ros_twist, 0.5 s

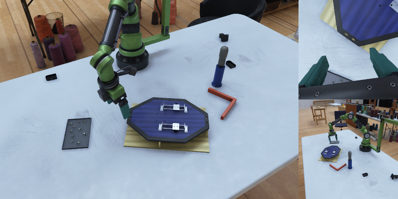R 378 -244 112, -3 16 -99, 98 18 0, 92. Camera 1015 -469 768, -64 36 -68, 49 87 -1

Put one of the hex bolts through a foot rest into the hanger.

twist: {linear: {x: -0.073, y: -0.207, z: -0.054}, angular: {x: -0.20, y: 0.01, z: -0.79}}
gripper: {position: 0.092}
